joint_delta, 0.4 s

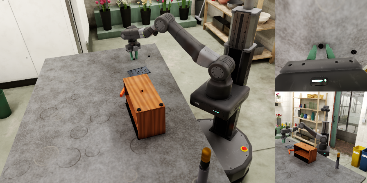R joints 85 69 36 0 76 20, 61 -726 17, -1 -1 -100, -97 25 0, 32. Torso joints 355. Base. Camera 1167 478 867, -55 -60 -59, -69 72 -8

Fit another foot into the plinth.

R500503502500496500468 B500500500
